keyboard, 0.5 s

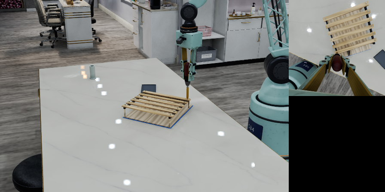R 228 581 1715, 3 100 1, -57 0 82, 32. Base. Camera 786, 0 38 93, 100 1 0

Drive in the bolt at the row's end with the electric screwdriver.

> f5 x17
